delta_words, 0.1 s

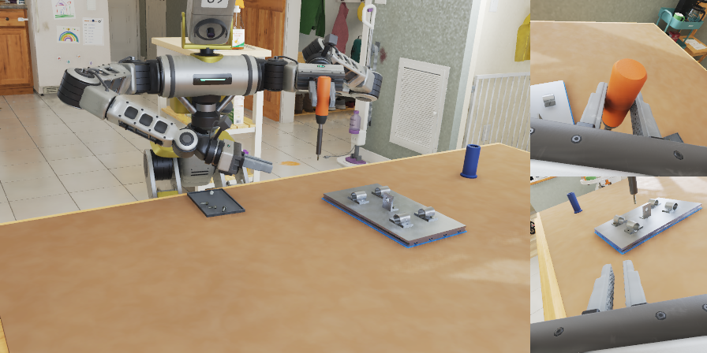R 25 443 1310, 96 26 4, 4 1 -100, 14. L 145 261 1264, 1 40 -92, -100 0 -1, 30. Base. Camera 1285, 2 34 94, 100 -4 0

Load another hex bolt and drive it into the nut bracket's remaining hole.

R left 7 down 3 away 26 tipaway 0 L right 51 up 3 near 7 tipaway 0 close 10 B500500500
